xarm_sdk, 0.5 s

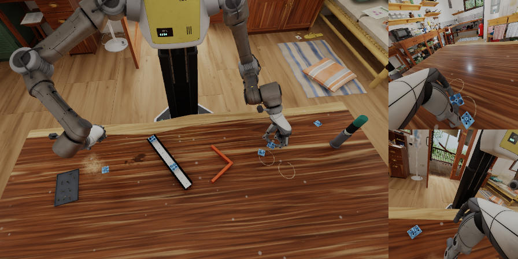R 444 -418 78, -17 -25 -95, -84 54 1, 24, tips 15 22 122, 17 79 124, 7 47 80, -11 43 71. L 562 378 81, 25 -25 -94, -70 -72 0, 11, tips 16 -31 123, 18 -70 123, 7 -47 72, -11 -46 63. Base. Camera 975 4 869, -56 4 -83, 10 99 -2
right.set_servo_cartesian([444.2, -418.2, 78.5, 179.5, -17.8, -122.2])
right.set_gripper_position(200)
right.move_thumb(15.1, 22.5, 122.2)
right.move_index(17.2, 79.1, 123.8)
right.move_middle(6.8, 47.0, 79.9)
right.move_ring(-10.6, 43.3, 71.0)
left.set_servo_cartesian([561.8, 377.5, 81.0, -180.0, -20.7, -44.2])
left.set_gripper_position(89)
left.move_thumb(16.5, -31.4, 122.7)
left.move_index(17.9, -69.6, 123.3)
left.move_middle(7.1, -47.4, 71.6)
left.move_ring(-10.6, -45.6, 63.3)
base.move(0.0, 0.0, 0.0)

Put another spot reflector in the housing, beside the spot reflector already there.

right.set_servo_cartesian([436.4, -536.0, 75.3, 180.4, -20.0, -110.2])
right.set_gripper_position(201)
right.move_thumb(15.5, 22.2, 122.3)
right.move_middle(6.8, 47.0, 80.0)
right.move_ring(-10.6, 43.2, 71.1)
left.set_servo_cartesian([575.1, 305.6, 80.5, -180.3, -21.1, -61.7])
left.set_gripper_position(0)
left.move_thumb(15.5, -35.0, 121.0)
left.move_index(18.9, -65.9, 121.7)
left.move_middle(7.1, -47.4, 72.3)
left.move_ring(-10.5, -45.6, 63.2)
base.move(-0.1, 0.0, 0.0)
